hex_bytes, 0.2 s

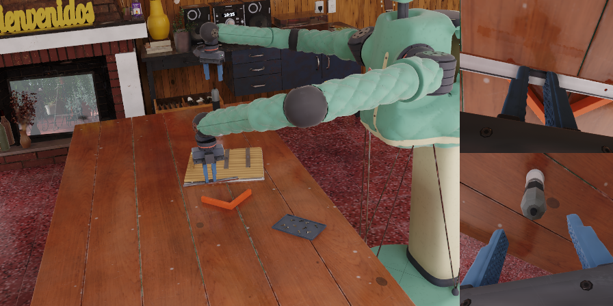R -124 618 2348, 0 100 0, -82 0 57, 64. L -137 822 1709, 0 100 0, 98 0 18, 17. Camera 1659, -3 39 92, 100 8 0

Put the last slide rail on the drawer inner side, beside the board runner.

8057FD7FB8008007FF6A8A2D7EF7F37F27FAB2BE82
